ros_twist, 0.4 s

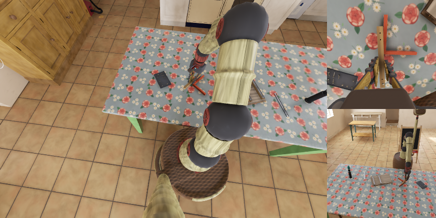R 520 -218 833, -2 5 -100, -89 -46 -1, 16. Base. Camera 34 170 1623, 38 -13 -91, -31 -95 0

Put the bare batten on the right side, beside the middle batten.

twist: {linear: {x: -0.080, y: -0.119, z: 0.037}, angular: {x: -0.04, y: -0.01, z: 0.45}}
gripper: {position: 0.007}
cmd_vel: {linear: {x: 0.000, y: 0.000}, angular: {z: 0.000}}
